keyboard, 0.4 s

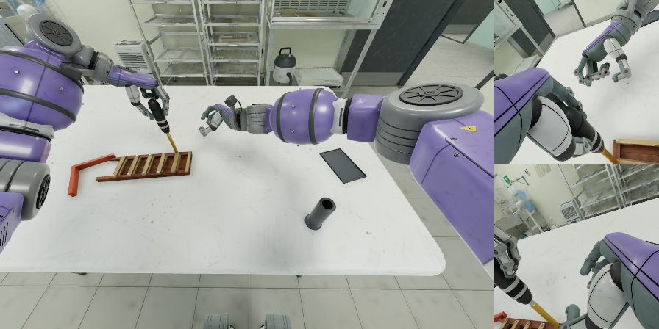R -154 331 447, -87 49 -9, -11 0 99, 28, tips 16 17 107, 16 77 107, 6 43 74, -10 40 66. L -267 279 439, 11 99 -2, -81 8 -58, 22, tips 16 -25 124, 24 -62 125, 6 -61 125, -10 -43 56. Base. Head 0 50. Camera 1236, 0 77 64, 100 0 0

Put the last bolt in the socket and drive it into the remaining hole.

L> f1 x15
